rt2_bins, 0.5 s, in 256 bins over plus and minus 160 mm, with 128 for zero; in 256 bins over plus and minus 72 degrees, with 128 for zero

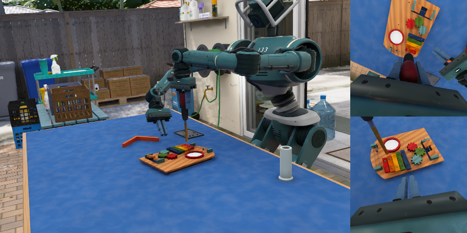R 554 -96 80, 6 69 -72, 99 6 14, 8. L 492 16 217, -1 0 -100, 34 -94 0, 34. Base. Camera 1083 1354 520, -37 -90 -23, -92 39 -7

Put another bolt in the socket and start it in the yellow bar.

0 73 59 124 90 117 161 234 128 128 128 128 128 128 254 128 128 128
